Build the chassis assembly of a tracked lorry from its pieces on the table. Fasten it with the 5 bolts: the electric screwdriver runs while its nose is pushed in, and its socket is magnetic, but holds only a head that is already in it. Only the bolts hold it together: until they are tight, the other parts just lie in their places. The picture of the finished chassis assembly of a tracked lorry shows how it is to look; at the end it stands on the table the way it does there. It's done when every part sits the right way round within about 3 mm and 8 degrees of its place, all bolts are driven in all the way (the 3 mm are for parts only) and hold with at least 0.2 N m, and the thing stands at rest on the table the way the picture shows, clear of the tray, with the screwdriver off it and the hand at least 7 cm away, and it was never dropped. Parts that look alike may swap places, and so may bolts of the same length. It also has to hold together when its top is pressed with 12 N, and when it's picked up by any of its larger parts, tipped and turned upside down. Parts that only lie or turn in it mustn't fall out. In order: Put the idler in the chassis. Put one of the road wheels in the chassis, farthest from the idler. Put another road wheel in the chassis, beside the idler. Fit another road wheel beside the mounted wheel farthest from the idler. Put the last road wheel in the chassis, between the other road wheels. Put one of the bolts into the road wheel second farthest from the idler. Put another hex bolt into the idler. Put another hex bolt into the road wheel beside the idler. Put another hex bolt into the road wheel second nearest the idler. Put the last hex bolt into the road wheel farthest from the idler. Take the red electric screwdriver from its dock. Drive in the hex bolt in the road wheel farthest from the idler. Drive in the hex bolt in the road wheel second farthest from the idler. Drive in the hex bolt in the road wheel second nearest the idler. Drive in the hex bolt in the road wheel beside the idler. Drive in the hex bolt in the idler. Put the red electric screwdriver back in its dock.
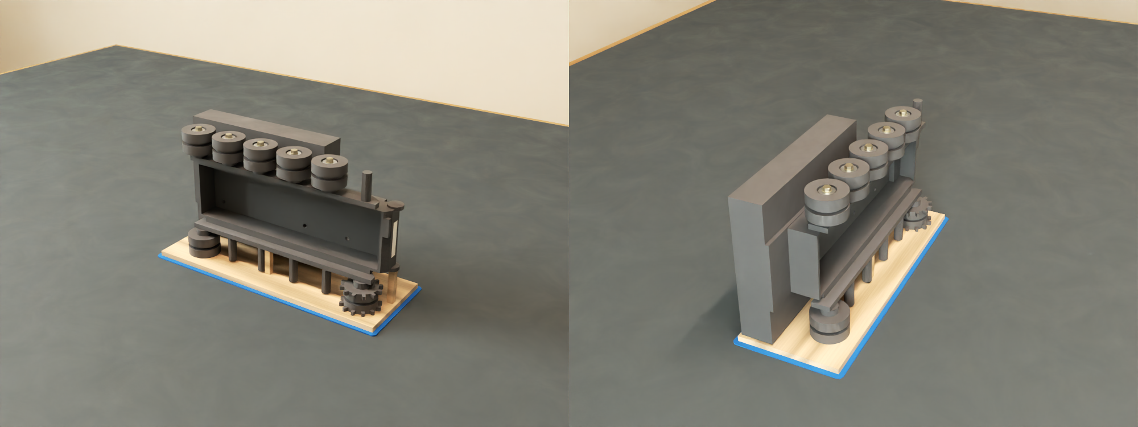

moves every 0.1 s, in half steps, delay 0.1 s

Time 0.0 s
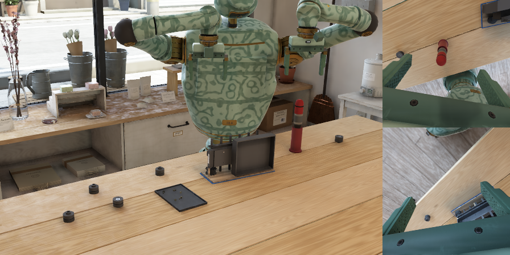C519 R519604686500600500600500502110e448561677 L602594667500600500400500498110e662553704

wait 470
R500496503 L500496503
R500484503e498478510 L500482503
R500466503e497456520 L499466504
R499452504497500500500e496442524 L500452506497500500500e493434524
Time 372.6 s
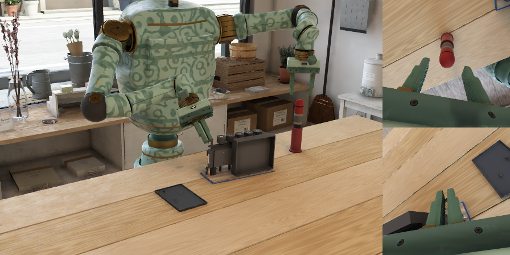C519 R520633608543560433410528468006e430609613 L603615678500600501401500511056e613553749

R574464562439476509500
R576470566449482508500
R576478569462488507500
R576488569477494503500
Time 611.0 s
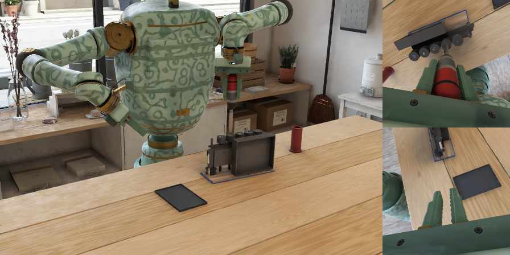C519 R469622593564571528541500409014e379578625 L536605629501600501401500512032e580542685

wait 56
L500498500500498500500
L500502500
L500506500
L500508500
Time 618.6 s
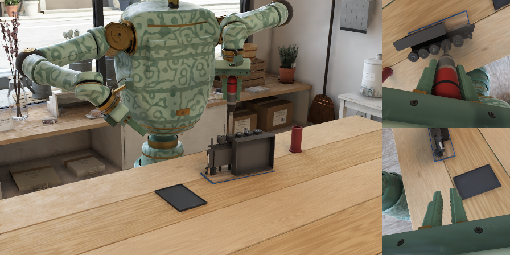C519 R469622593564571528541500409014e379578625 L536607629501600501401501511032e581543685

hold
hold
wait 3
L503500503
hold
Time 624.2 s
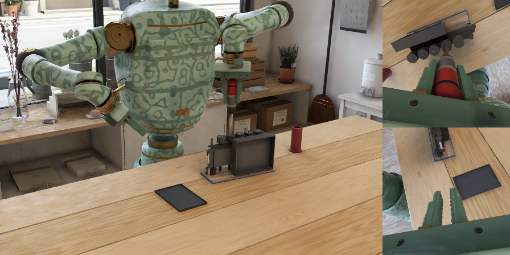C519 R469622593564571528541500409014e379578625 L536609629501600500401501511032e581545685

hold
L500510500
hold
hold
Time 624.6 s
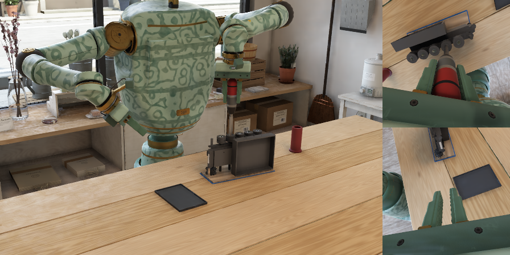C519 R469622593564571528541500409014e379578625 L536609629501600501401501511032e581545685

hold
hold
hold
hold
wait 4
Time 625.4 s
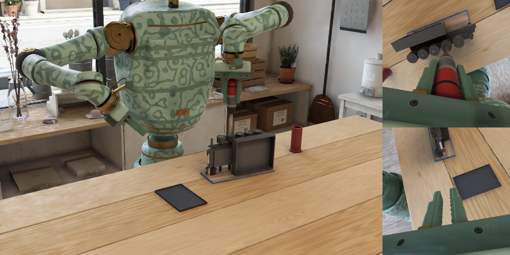C519 R469622593564571528541500409014e379578625 L536609629501600501401501511032e581545685

hold
hold
hold
hold
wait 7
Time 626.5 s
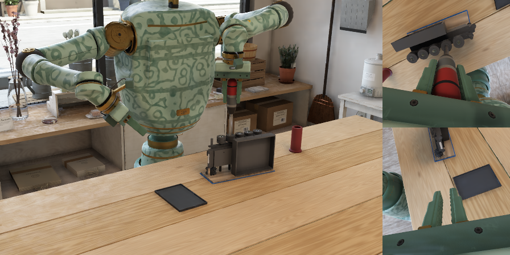C519 R469622593564571528541500409014e379578625 L536609629501600501401501511032e581545685

hold
hold
hold
hold
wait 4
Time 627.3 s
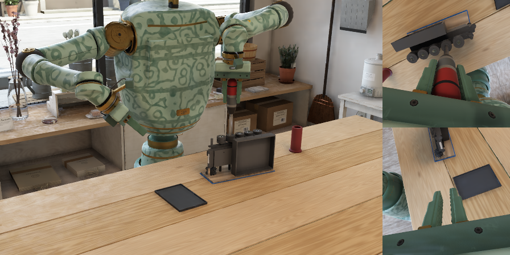C519 R469622593564571528541500409014e379578625 L536609629501600501401501511032e581545685

hold
hold
hold
hold
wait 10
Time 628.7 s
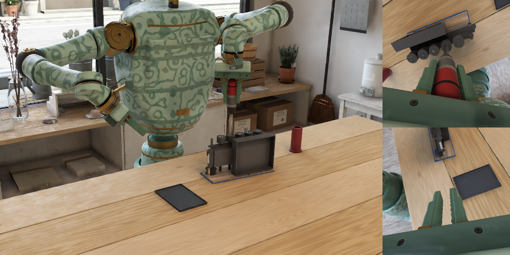C519 R469622593564571528541500409014e379578625 L536609629501600501401501511032e581545685

hold
hold
hold
hold
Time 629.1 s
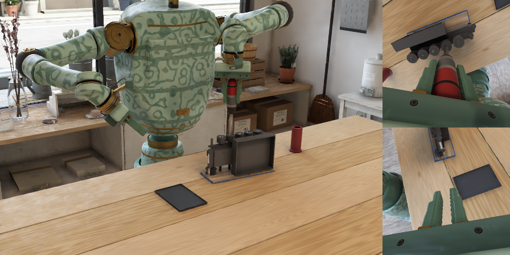C519 R469622593564571528541500409014e379578625 L536609629501600501401501511032e581545685

hold
hold
hold
hold
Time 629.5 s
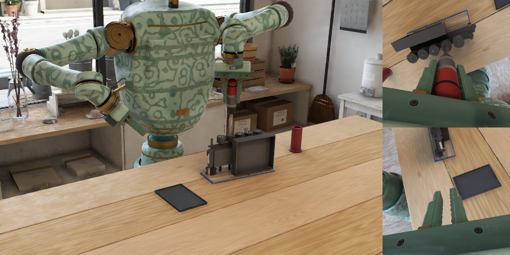C519 R469622593564571528541500409014e379578625 L536609629501600501401501511032e581545685

hold
hold
hold
hold
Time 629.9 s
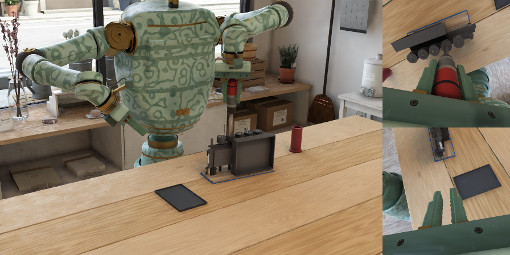C519 R469622593564571528541500409014e379578625 L536609629501600501401501511032e581545685

hold
hold
hold
hold
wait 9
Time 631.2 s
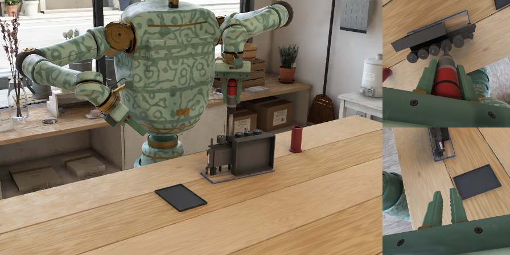C519 R469622593564571528541500409014e379578625 L536609629501600501401501511032e581545685

hold
hold
hold
hold
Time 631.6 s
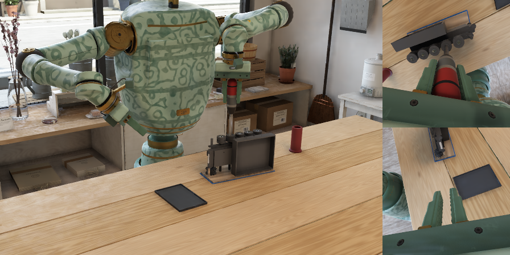C519 R469622593564571528541500409014e379578625 L536609629501600501401501511032e581545685

hold
hold
hold
hold
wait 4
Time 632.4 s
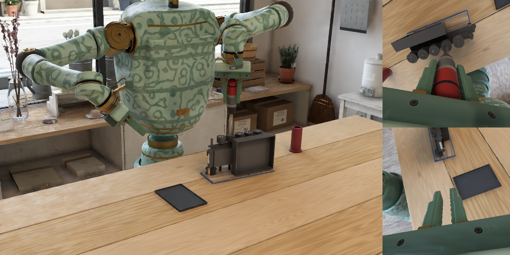C519 R469622593564571528541500409014e379578625 L536609629501600501401501511032e581545685

hold
hold
hold
hold
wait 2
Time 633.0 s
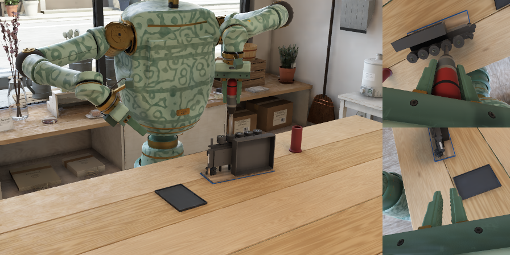C519 R469622593564571528541500409014e379578625 L536609629501600501401501511032e581545685

hold
hold
hold
hold
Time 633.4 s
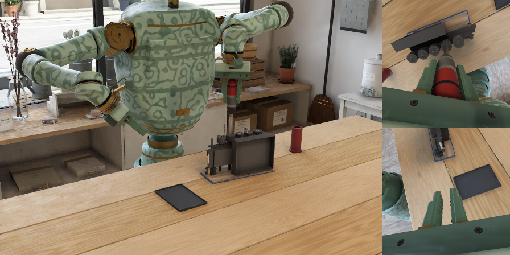C519 R469622593564571528541500409014e379578625 L536609629501600501401501511032e581545685

hold
hold
hold
hold
hold
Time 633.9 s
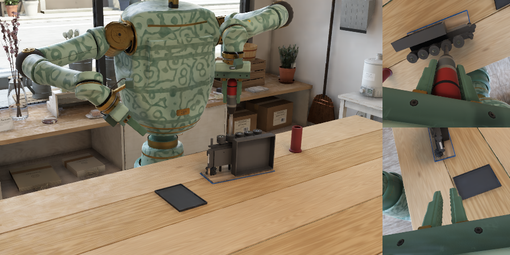C519 R469622593564571528541500409014e379578625 L536609629501600501401501511032e581545685

hold
hold
hold
hold
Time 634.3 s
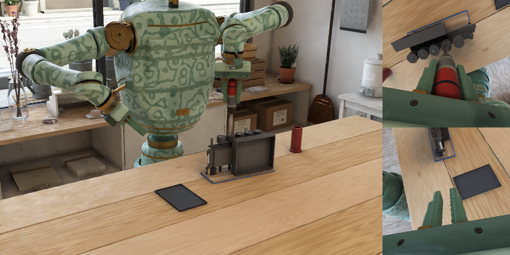C519 R469622593564571528541500409014e379578625 L536609629501600501401501511032e581545685

hold
hold
hold
hold
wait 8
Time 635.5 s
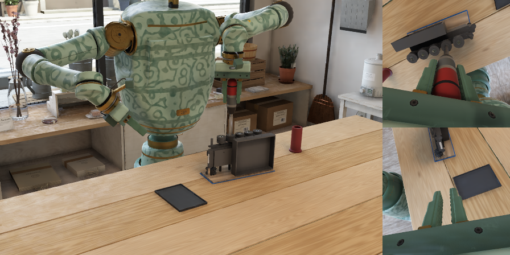C519 R469622593564571528541500409014e379578625 L536609629501600501401501511032e581545685

hold
hold
hold
hold
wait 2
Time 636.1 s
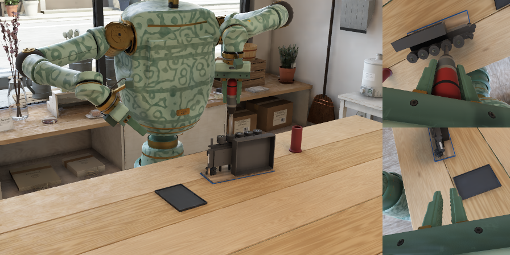C519 R469622593564571528541500409014e379578625 L536609629501600501401501511032e581545685

hold
hold
hold
hold
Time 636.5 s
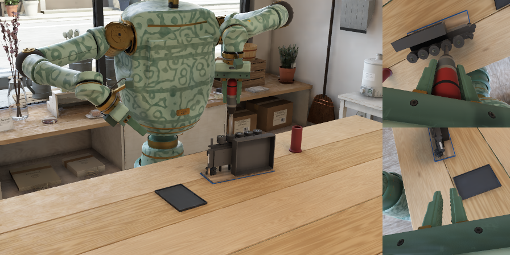C519 R469622593564571528541500409014e379578625 L536609629501600501401501511032e581545685

hold
hold
hold
hold
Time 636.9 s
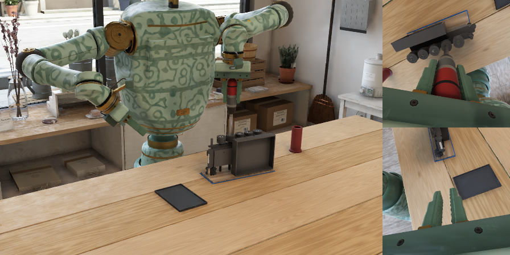C519 R469622593564571528541500409014e379578625 L536609629501600501401501511032e581545685

hold
hold
hold
hold
hold
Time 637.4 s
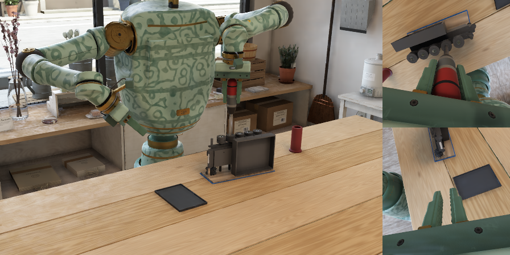C519 R469622593564571528541500409014e379578625 L536609629501600501401501511032e581545685

hold
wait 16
L501508501
L501506501
L501502501
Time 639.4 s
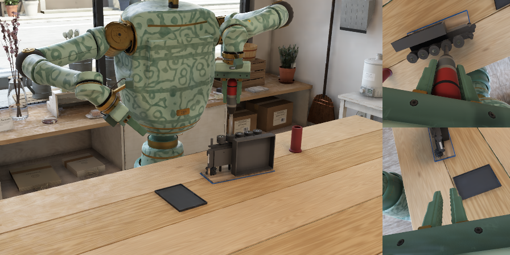C519 R469622593564571528541500409014e379578625 L536609629501600501401501511032e581545685

L501498501
L499494501
L500490503
L503486503
